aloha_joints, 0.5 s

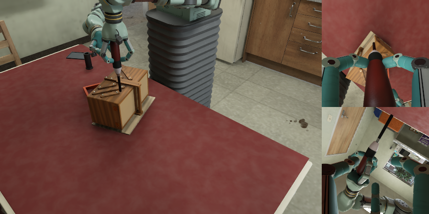R joints 71 12 -71 75 -67 28 31, 620 178 369, 23 97 -11, -97 23 0, 70, tips 0 -43 146, 37 22 146, -37 22 146. L joints 108 26 -104 46 -112 115 -12, 658 282 374, 4 -1 -100, 99 12 4, 26, tips 0 23 132, 19 -10 132, -17 -10 132. Torso joints 411. Base. Camera 1112 1060 835, -52 -60 -61, -75 66 -1
[1.886, 0.454, -1.824, 0.804, -1.956, 2.000, -0.212, 0.19, 0.000, 0.023, 0.132, 0.019, -0.010, 0.132, -0.017, -0.010, 0.132, 1.243, 0.213, -1.237, 1.305, -1.170, 0.495, 0.537, 0.49, 0.000, -0.043, 0.146, 0.037, 0.022, 0.146, -0.037, 0.022, 0.146, 0.411, 0.000, 0.000, 0.000]

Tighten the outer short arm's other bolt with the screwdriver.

[1.887, 0.458, -1.825, 0.800, -1.956, 2.001, -0.218, 0.08, 0.001, 0.007, 0.121, -0.003, 0.004, 0.112, -0.002, -0.002, 0.122, 1.246, 0.207, -1.241, 1.301, -1.171, 0.493, 0.540, 0.49, 0.000, -0.043, 0.146, 0.037, 0.022, 0.146, -0.037, 0.022, 0.146, 0.412, 0.000, 0.001, -0.159]
